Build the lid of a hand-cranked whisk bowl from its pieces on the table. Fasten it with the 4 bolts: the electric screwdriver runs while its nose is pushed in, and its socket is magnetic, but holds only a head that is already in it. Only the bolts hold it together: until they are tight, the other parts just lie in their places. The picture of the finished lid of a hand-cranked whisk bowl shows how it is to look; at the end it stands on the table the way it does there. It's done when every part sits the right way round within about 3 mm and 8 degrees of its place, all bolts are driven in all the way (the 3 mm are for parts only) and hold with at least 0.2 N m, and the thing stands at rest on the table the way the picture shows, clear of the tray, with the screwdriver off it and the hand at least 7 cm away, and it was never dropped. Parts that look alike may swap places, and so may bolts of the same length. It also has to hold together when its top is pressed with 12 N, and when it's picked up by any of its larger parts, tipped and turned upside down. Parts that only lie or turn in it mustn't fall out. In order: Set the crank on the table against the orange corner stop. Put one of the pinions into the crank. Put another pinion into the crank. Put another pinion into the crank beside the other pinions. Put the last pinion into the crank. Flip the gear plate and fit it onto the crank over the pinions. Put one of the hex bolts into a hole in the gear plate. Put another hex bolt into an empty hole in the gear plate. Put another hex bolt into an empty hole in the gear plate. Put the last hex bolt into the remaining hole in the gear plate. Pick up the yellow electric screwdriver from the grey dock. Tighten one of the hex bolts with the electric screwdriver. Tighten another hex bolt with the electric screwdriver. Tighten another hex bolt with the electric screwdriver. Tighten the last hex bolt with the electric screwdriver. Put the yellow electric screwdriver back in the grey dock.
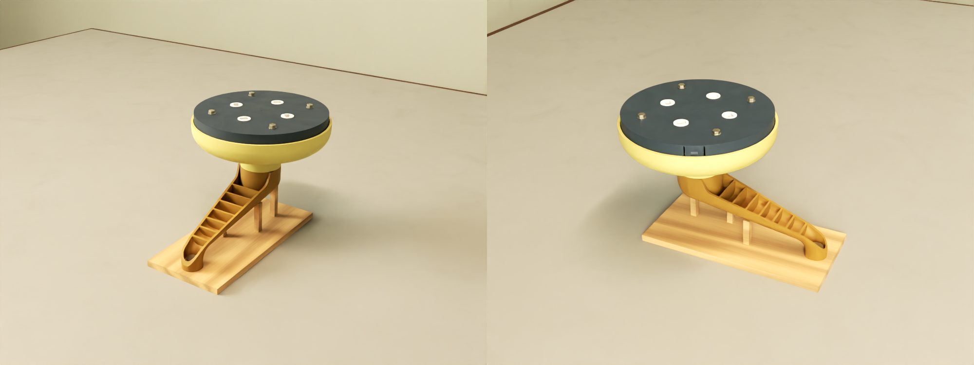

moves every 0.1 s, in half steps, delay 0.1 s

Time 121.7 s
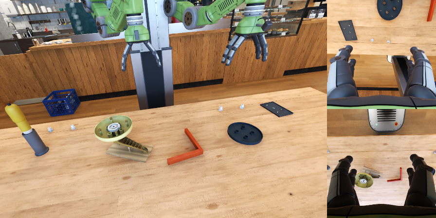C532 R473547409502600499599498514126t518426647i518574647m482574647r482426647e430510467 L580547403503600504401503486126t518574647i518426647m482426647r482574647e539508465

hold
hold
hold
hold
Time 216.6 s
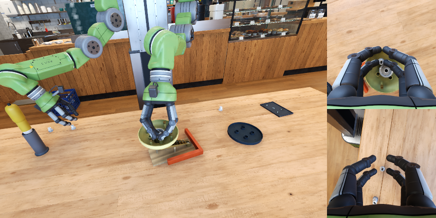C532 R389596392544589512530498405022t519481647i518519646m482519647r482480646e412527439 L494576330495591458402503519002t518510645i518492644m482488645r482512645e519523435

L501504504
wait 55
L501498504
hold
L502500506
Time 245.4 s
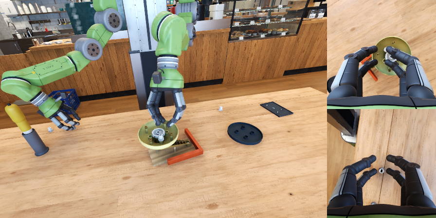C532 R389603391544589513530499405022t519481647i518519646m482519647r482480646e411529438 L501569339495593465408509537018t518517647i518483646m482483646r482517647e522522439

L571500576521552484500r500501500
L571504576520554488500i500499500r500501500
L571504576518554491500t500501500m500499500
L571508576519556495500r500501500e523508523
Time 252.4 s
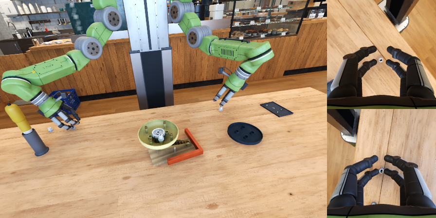C532 R389602391544589513530499405008t519487645i518511644m482512644r482486645e411528438 L559595413462590521552502585022t518519647i518481646m482481646r482519647e544528459

Rt500502500i500498500m500496499r500505499
Rt500502500i500498500
Ri500498500m500495499
hold
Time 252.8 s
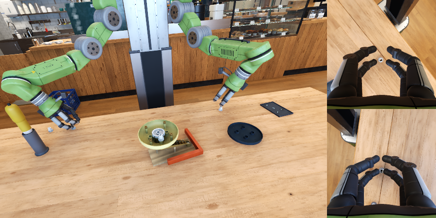C532 R389602391544589513530499405003t519490645i518509644m482512645r482487645e411528438 L559595413462590521552502585022t518519647i518481646m482481646r482519647e544528459

Ri500500501m500496499
Ri500499500m500495499
hold
Rm500495498r500505498
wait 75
R501498502
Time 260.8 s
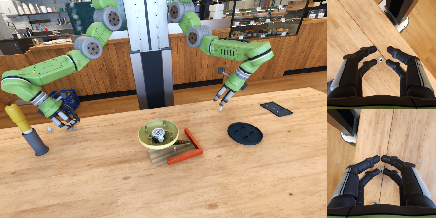C532 R389602391544589513530499405001t519490645i518507644m482511645r482487645e411528438 L559595413462590521552502585022t518519647i518481646m482481646r482519647e544528459

R501492502
R501486502
R501482502
R502478501
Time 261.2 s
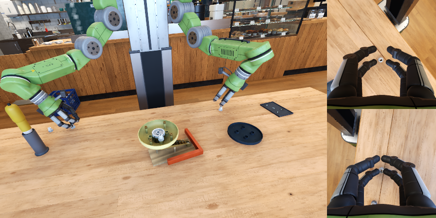C532 R389600391544589513530499405001t519490645i518507644m482511645r482487645e411527438 L559595413462590521552502585022t518519647i518481646m482481646r482519647e544528459

R502476501
R508476500500498500500
R529476498500492500500
R554474494500484500500
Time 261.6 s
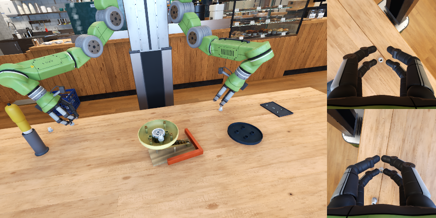C532 R392595391543589513533499405001t519490645i518507644m482511645r482487645e413526439 L559595413462590521552502585022t518519647i518481646m482481646r482519647e544528459

R580474489502478499500
R598474486501474498500
R603474482499472498500
R602472480499470498500e532482495
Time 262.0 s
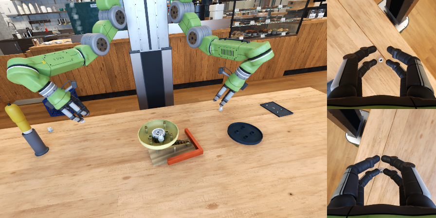C532 R408590388540589521547499412001t519490645i518507644m482511645r482487645e419525440 L560595413462590521552502585022t518519647i518481646m482481646r482519647e544528459

R599472477499470498500
R596474474499470498500e525476479
R596474472501472498500
R595468468499472498500e525470462 L500498500
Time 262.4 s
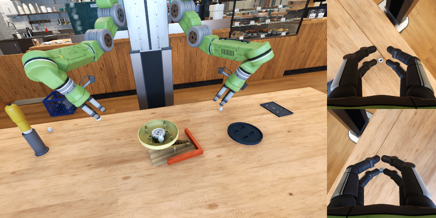C532 R429584383534589529566499425001t519490645i518507644m482511645r482487645e426521438 L559595413462590522552502585022t518519647i518481646m482481646r482519647e544527459

R592464466499472498500 Le500508500
R590458465499474498500e530460450
R587456462499476498500
R586456458498476499500e538456440
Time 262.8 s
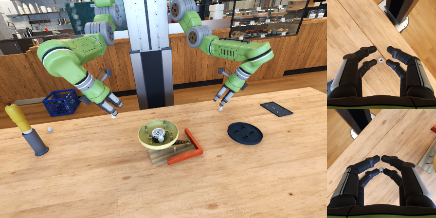C532 R452575374527589537581499442001t519490645i518507644m482511645r482487645e434512426 L560595412462590521552502585022t518519647i518481646m482481646r482519647e544527459

R586468460500474500500
R590474459499476498500
R594484456499476498500
R591492452498476499500
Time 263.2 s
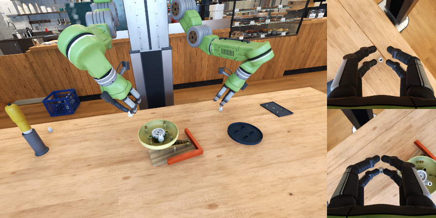C532 R471570364519589542591500459001t519490645i518507644m482511645r482487645e444504411 L560595413462590521552502585022t518519647i518481646m482481646r482519647e544527459

R590496451498476499500
R581502455498478499500e560470430
R556510470498486499500
R525516487498494499500
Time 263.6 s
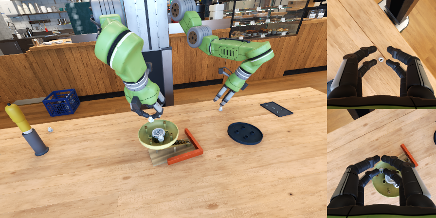C532 R488571355512588545596500474001t519490645i518507644m482511645r482487645e457498397 L560596413462590521552502585022t518519647i518481646m482481646r482519647e543528460

R505508496
R496504501
R494500502498500499500
hold
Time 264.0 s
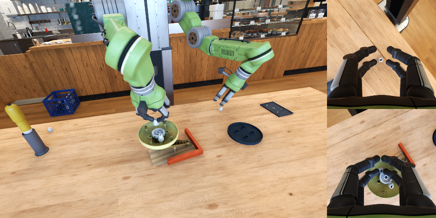C532 R489573354512589544597499474001t519490645i518507644m482511645r482487645e458497396 L560595413462590521552502585022t518519647i518481646m482481646r482519647e543528459

hold
hold
R499498502
hold
hold
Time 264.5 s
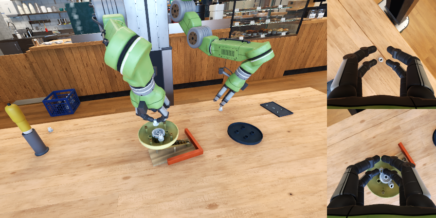C532 R489573354512589544597499474001t519490645i518507644m482511645r482487645e457498396 L560595413462590521552502585022t518519647i518481646m482481646r482519647e544528459

hold
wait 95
R497502505
R496504507
R494506508
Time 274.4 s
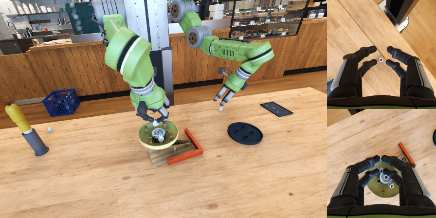C532 R489573355512589544597499474001t519490645i518507644m482511645r482487645e457498396 L560596413461590521552502585022t518519647i518481646m482481646r482519647e544528459

R495506505
R495510505
R497510503
R499510502
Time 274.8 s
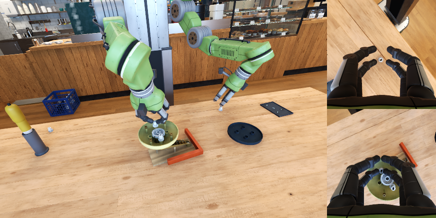C532 R488576355513589544597499474001t519490645i518507644m482511645r482487645e457499397 L560596413462590521552502585022t518519647i518481646m482481646r482519647e544528459

R499508502
hold
hold
hold
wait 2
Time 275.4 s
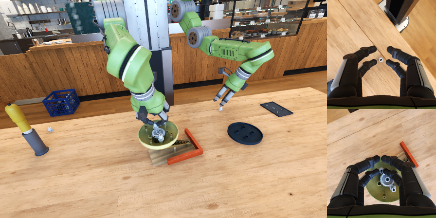C532 R488577355513589544597499474001t519490645i518507644m482511645r482487645e457500396 L560596413461590521552502585022t518519647i518481646m482481646r482519647e544528459

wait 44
R498498501
hold
R498498499
R498500499
hold
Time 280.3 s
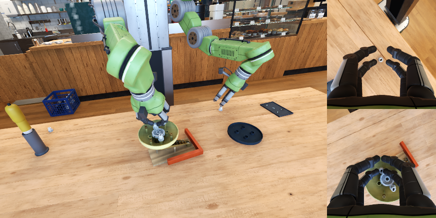C532 R488577354512589544597499474001t519490645i518507644m482511645r482487645e457499396 L560596413461590521552502585022t518519647i518481646m482481646r482519647e544528459

hold
hold
hold
hold
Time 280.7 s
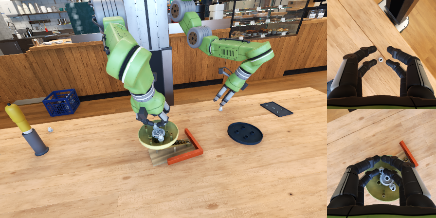C532 R489577354513589544597499474001t519490645i518507644m482511645r482487645e457499395 L560596413461590521552502585022t518519647i518481646m482481646r482519647e544528459

hold
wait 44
Ri500501500m500496499r500504499
Rt500497501i500504501m500499500r500501500
Rt500495502i500508502m500504501r500498501
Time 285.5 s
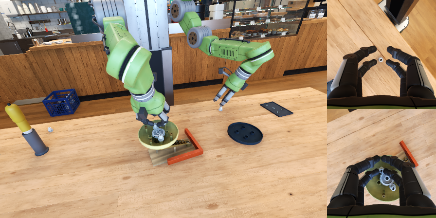C532 R489577354513589544597499474001t519490645i518508644m482511645r482487645e457499395 L560596413461590521552502585022t518519647i518481646m482481646r482519647e544528459

Rt500494502i500508503m500505501r500497501
Ri500506502m500505501r500497501
hold
Rm500501500
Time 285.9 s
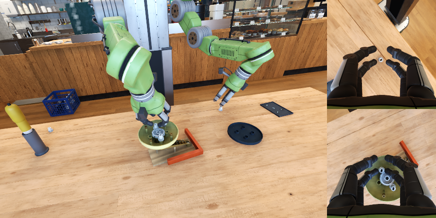C532 R489577354513589544597499474016t519484647i518516647m482516646r482484647e457499395 L560596413461590521552502585022t518519647i518481646m482481646r482519647e544528459

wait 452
R497496505 L499500502
R499490504 L497506503
R499484502 L497514503
R497480503 L496522501e503502495
